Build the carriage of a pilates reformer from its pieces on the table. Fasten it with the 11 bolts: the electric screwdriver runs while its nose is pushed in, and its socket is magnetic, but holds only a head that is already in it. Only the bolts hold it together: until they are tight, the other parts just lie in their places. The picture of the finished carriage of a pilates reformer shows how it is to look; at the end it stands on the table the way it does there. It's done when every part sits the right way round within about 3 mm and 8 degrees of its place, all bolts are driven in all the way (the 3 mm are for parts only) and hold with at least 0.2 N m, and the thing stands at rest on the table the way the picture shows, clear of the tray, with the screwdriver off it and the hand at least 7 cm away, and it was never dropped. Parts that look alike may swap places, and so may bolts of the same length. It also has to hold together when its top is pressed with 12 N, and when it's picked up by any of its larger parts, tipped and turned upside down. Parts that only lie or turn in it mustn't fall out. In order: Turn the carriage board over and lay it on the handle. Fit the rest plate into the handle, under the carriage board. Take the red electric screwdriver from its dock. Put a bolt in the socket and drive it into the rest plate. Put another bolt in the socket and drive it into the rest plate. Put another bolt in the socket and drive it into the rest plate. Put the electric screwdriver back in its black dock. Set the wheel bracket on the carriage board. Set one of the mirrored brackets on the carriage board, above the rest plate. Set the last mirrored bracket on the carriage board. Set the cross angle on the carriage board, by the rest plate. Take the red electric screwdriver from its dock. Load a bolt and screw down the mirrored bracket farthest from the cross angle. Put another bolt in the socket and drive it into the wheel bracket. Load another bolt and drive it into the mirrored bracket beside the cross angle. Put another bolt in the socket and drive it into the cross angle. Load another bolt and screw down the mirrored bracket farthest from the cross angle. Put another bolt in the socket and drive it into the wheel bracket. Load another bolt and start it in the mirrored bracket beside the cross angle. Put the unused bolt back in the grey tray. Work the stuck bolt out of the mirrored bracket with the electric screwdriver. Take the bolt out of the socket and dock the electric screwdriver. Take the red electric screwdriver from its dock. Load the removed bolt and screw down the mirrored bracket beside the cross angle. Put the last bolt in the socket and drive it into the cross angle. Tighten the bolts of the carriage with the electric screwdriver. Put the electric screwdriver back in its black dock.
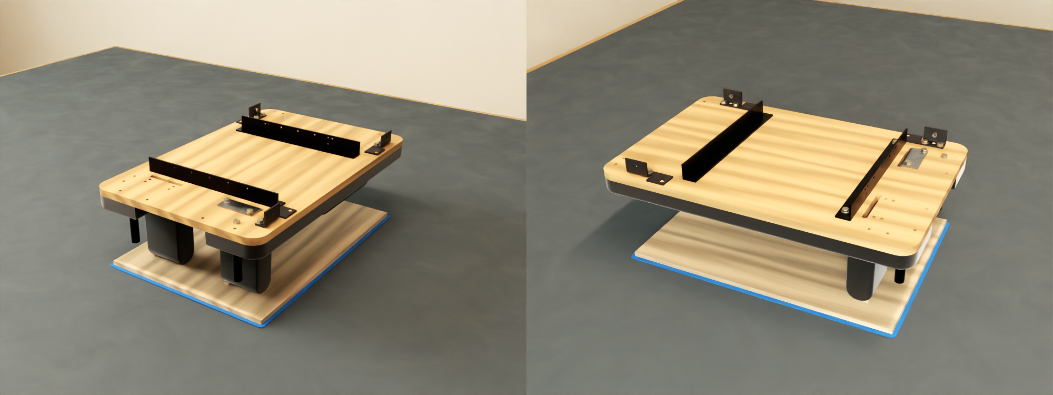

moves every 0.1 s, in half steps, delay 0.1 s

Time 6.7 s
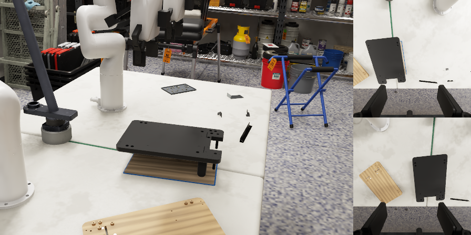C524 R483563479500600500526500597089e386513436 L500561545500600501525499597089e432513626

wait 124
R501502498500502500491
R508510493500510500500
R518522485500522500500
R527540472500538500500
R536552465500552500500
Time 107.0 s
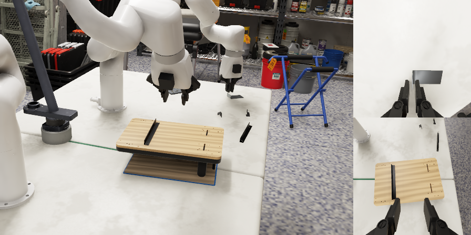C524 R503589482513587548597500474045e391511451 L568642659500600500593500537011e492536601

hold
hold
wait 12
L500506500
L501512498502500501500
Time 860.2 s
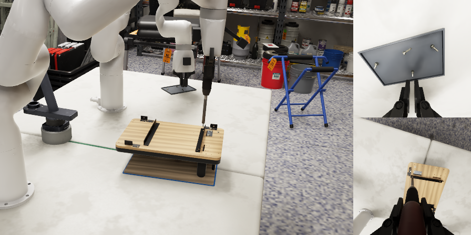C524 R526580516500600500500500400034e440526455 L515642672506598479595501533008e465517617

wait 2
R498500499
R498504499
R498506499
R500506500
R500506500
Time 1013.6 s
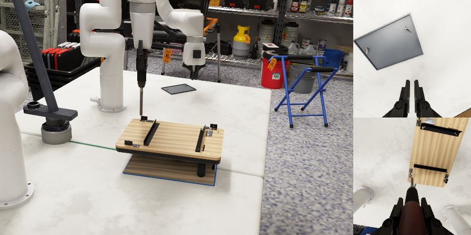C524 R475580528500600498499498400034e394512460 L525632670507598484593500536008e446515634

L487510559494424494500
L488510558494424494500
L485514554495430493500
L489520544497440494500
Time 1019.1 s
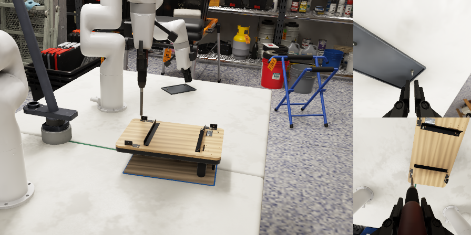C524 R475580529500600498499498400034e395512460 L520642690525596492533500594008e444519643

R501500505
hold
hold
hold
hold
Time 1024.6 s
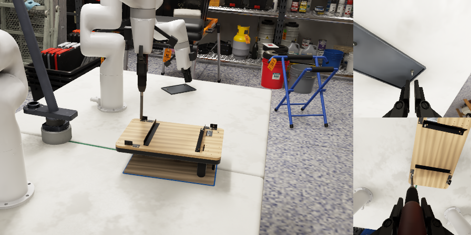C524 R475584529500600498499498400034e396512460 L520642690525596492533500594008e444519643

hold
hold
hold
hold
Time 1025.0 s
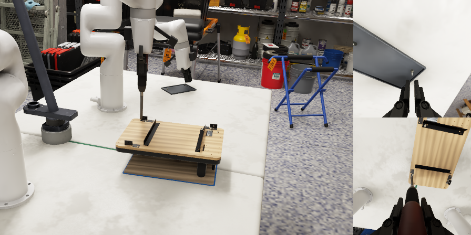C524 R475584529500600498499498400034e396512460 L520642690525596492533500594008e444519643

hold
hold
hold
hold
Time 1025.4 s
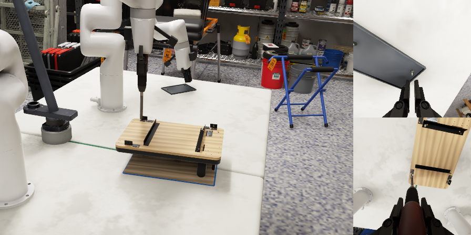C524 R475584529500600498499498400034e396512460 L520642690525596492533500594008e444519643

hold
hold
hold
hold
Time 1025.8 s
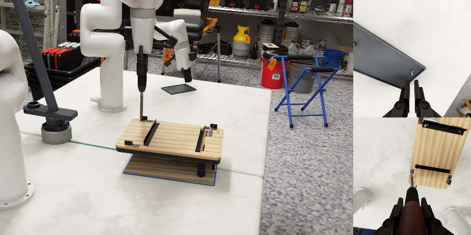C524 R475584529500600498499498400034e396512460 L520642690525596492533500594008e444519643

hold
hold
hold
hold
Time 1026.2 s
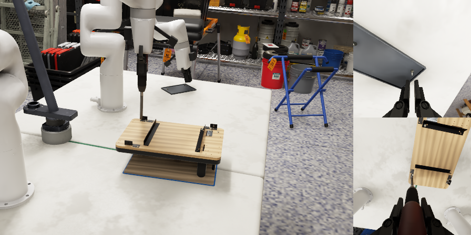C524 R475584529500600498499498400034e396512460 L520642690525596492533500594008e444519643

hold
hold
hold
hold
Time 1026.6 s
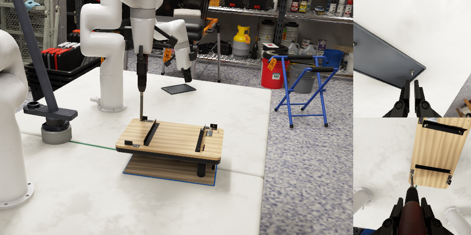C524 R475584529500600498499498400034e396512460 L520642690525596492533500594008e444519643

hold
hold
hold
hold
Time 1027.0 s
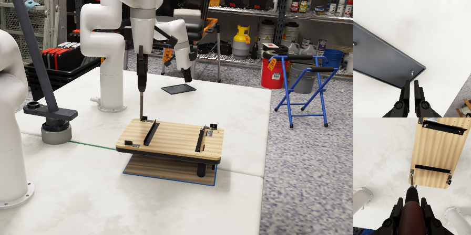C524 R475584529500600498499498400034e396512460 L520642690525596492533500594008e444519643

hold
hold
hold
hold
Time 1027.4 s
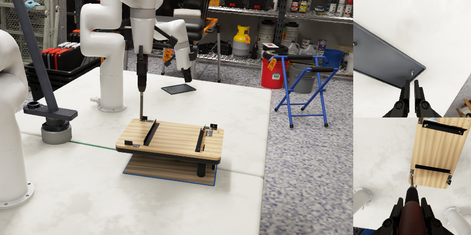C524 R475584529500600498499498400034e396512460 L520642690525596492533500594008e444519643

hold
hold
hold
hold
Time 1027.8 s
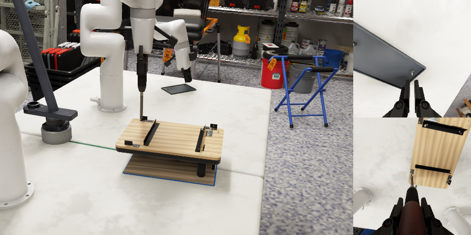C524 R475584529500600498499498400034e396512460 L520642690525596492533500594008e444519643

hold
hold
hold
hold
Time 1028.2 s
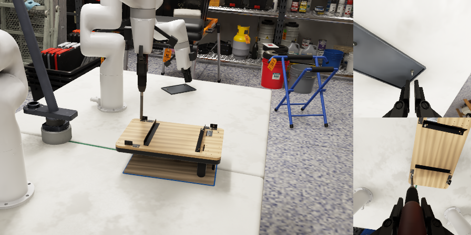C524 R475584529500600498499498400034e396512460 L520642690525596492533500594008e444519643

hold
hold
L500502500
R500502500503500499500 L501506498500498500500
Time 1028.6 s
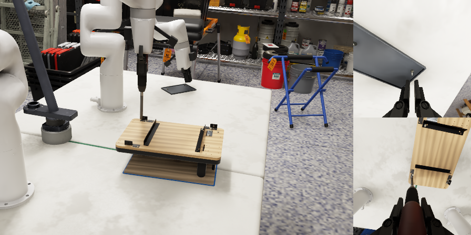C524 R475584529500600498499498400034e396512460 L520642690525596492533500595008e444519643

R500504500 L499512497500496500500
R500506500 L499518497500494500500
R500508500 L497520498500494500500
R500510500 L499520497500496500500
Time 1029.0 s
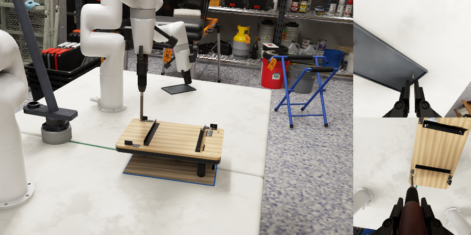C524 R475584529500600499499499400034e396512460 L520645689526596492529500596008e445520645

R500510500 L501516498500498500500
R498510499 L502512501
R498510499
R498510499 L500506500
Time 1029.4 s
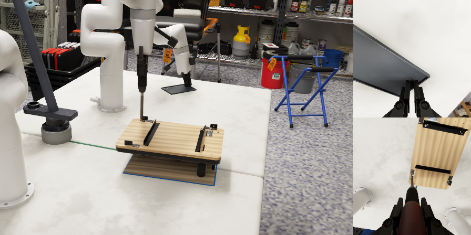C524 R475585529501600499499499400034e395512460 L521647689526596493528500596008e446521647

hold
L500506500500500500495
hold
R498510499
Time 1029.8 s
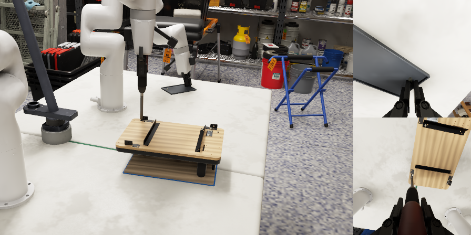C524 R475585529501600499499499400034e396512460 L521647690526596493528499596003e446521647

hold
R497510501 L499506497
hold
hold
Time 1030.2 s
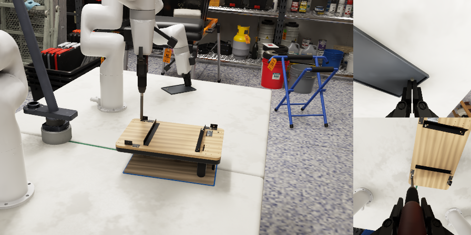C524 R475585529501600499499499400034e395512460 L521647690526596493528499596002e446521647

R500510500
hold
hold
R498510499
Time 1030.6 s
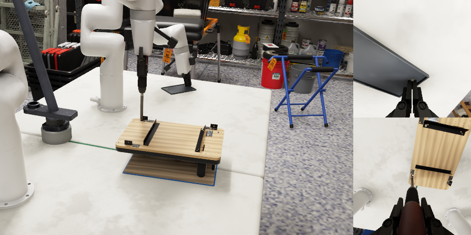C524 R476585529501600499499499400034e396512460 L521647690526596493528499596002e446521647

L499502497
L499496497
R498510499 L498488499
L500478500
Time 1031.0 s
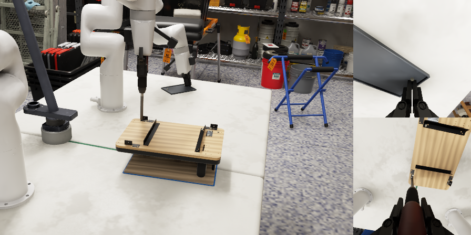C524 R476585529501600499499499400034e395512460 L520646689526596493528500596002e445520646

L499476502
L500482500
L500490500
hold
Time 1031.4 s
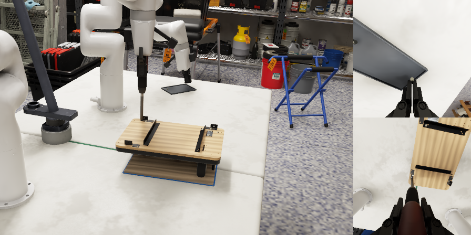C524 R475585529501600499499499400034e395512460 L520642689526596493528500596002e445519643

L500498500
hold
hold
hold
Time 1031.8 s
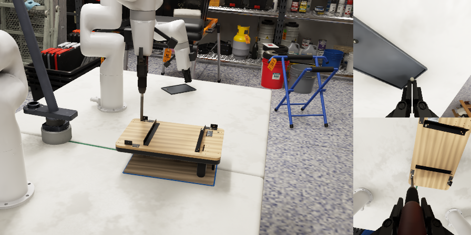C524 R476585529501600499499499400034e395512460 L520642689526596493528500596002e444519643

hold
hold
hold
hold
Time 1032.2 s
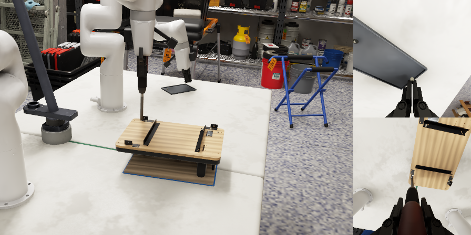C524 R476585529501600499499499400034e395512460 L520642689526596493528500596002e444519643

hold
hold
hold
hold
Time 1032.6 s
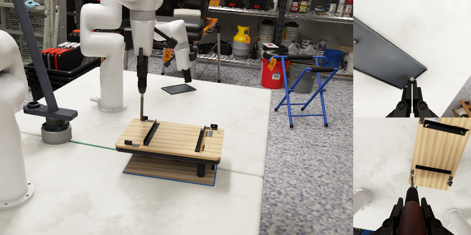C524 R476585529501600499499499400034e395512460 L520642689526596493528500596002e444519643

hold
hold
hold
hold
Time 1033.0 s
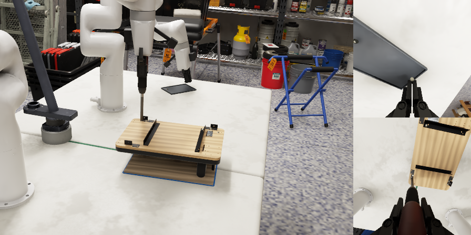C524 R476585529501600499499499400034e395512460 L520642689526596493528500596002e444519643

hold
hold
hold
hold
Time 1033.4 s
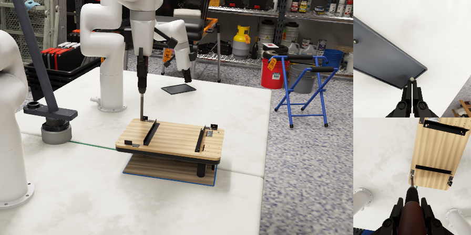C524 R476585529501600499499499400034e395512460 L520642689526596493528500596002e444519643

hold
hold
L500498500
R498510499 L500490500
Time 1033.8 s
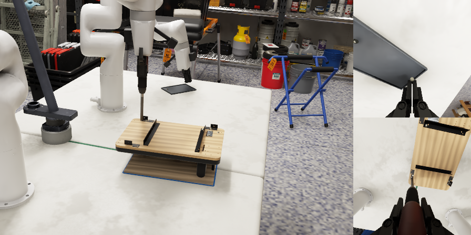C524 R476585529501600499499499400034e395512460 L520642689526596493528500596002e444519643

L499482497500506500500
L501476489501516503500
R498510499499500502500 L504476481501528503500
L507476472502546504500
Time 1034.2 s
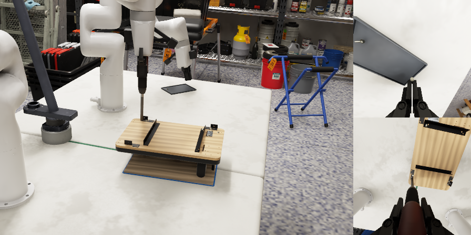C524 R476586529501600499499499400034e396512460 L521638687524597491539499592002e444517639

L505482464502558504500
R498510499501500503500 L510486455501568505500
L508492449503576506500
R497510498 L510492450506576506500e508498493
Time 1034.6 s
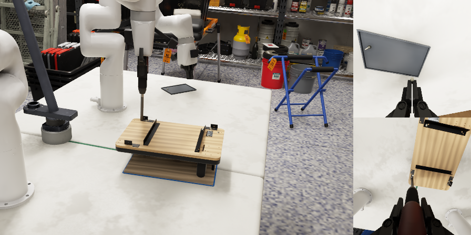C524 R476586529501600499499499400034e396512460 L523635677512598483581499558002e444516637

L509494448505578503500
L511492449505578503500
L508492449506578501500
R496510500 L510492450507578499500e509494480
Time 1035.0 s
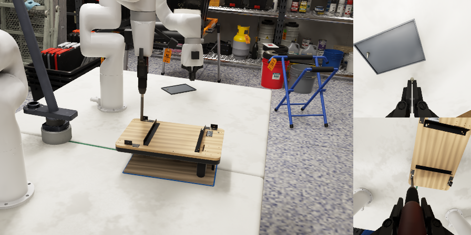C524 R476586529501600499499499400034e396512460 L525633666502599484600499504002e445516635

L508492449507578499500
R496512500 L509494448507576499500
L507492451507574499500
L507492451505574499500
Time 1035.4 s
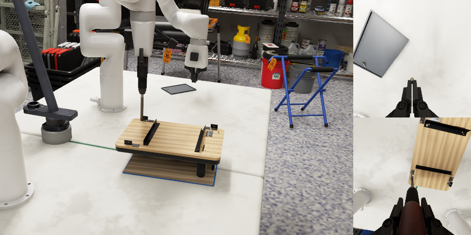C524 R476586529501600499500499400034e396512460 L527631655495599491587500450002e447514630

L509490452505576496500e507490447
R497512501 L510494450503578495500e498492462
L512494451504578493500e482498504
R497510498 L508496454503576495500
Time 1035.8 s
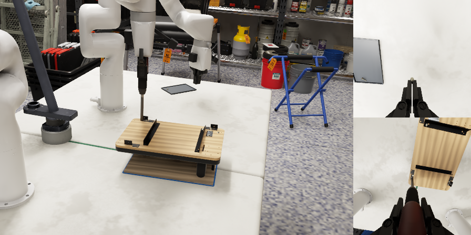C524 R476586530501600499499499400034e396512460 L528630647495600496552500415002e446513624

R497510498 L514494451502576492500
L513494450501576494500
L512492451499576493500
R497512498 L515490449498578492500
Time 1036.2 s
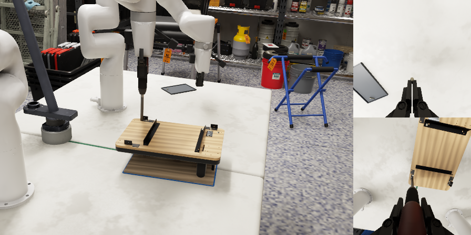C524 R476586529501600499499499400034e396512460 L531629636499600499497499400002e442514631

L512494451498576492500
L513494450497576494500
L513494450497576494500
L513492450497576494500
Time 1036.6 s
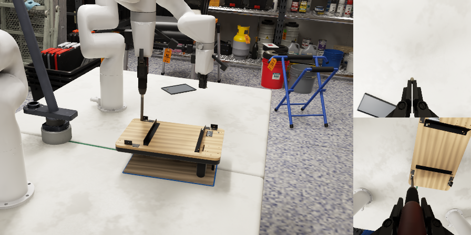C524 R476586529501600499499499400034e396512460 L534627626503600497444499417002e440516637

L509494448496576495500e508518543
L512494447493576496500
L511494449493574496500
R497512498 L507492444492572498500
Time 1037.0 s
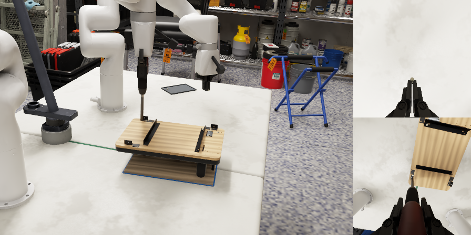C524 R476586529501600499499499400034e396512460 L537626615503600491408499460002e443520646

L502490439488568498500
L495490433483558497500
R497510498 L486488423478544499500
R497506498 L478482409472534500500
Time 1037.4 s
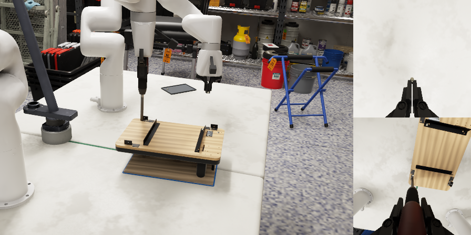C524 R476586529501600499499499400034e396512460 L536624600499598479400499502002e447526655

R497502498 L473480402468524505500e522542547
R497498498 L467482401465520505500
R498498499 L464484401464518507500
R497498501 L462486400464518507500
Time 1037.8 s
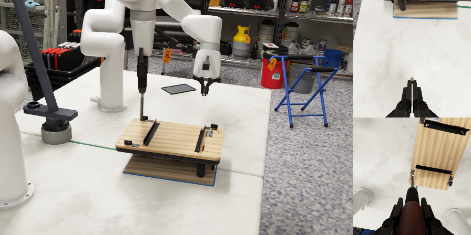C524 R476585529501600499499499400034e395512460 L529620577490588454402499520002e451535664

L462488398465518510500
R498496499 L464486397465516510500
L464484397464516511500
L464484397465516512500
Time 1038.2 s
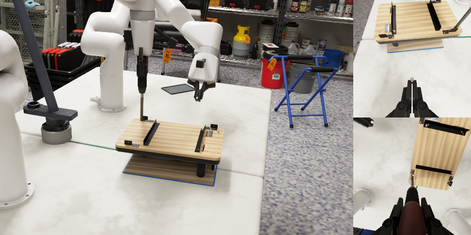C524 R476585529501600499499499400034e395512460 L523617558478575437405499531002e463545668

L464484401467516513500
L464482401467516513500
L464484401467516513500
L472484415471514514500
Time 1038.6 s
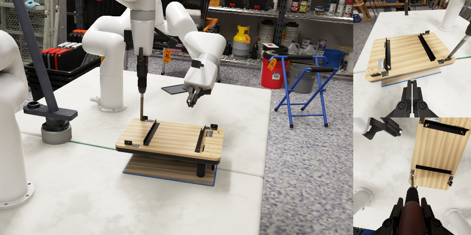C524 R476585529501600499499500400034e395512460 L516614537464555425410499543002e479558667

L475486431474512513500
L483490449482508508500
L485494466490506506500
L494496483494502503500
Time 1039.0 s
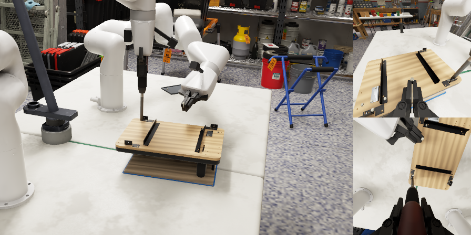C524 R476585529501600499499499400034e395512460 L511611524454541421413499550002e488568663

L500500496497500501500
L500500500
hold
hold
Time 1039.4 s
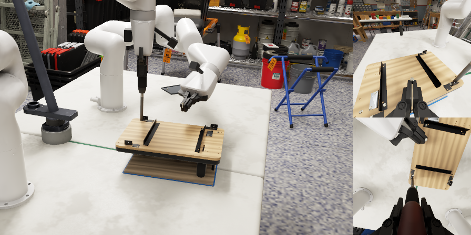C524 R476585529501600499499499400034e395512460 L511612524454541421413499550002e489569663

hold
hold
hold
hold
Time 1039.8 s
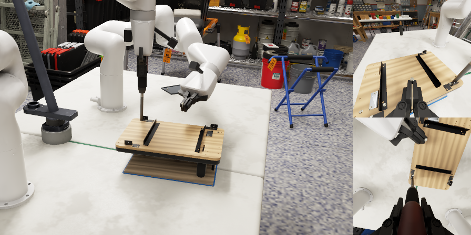C524 R476585529501600499499499400034e395512460 L511612524454541421413499550002e488569663

hold
hold
hold
hold
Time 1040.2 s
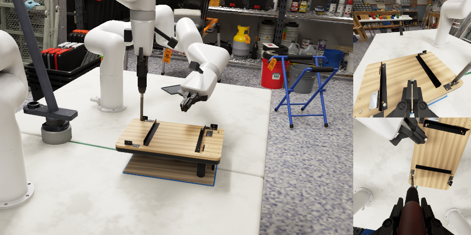C524 R476585529501600499499499400034e395512460 L511612524454541421413499550002e488569663

hold
hold
hold
hold
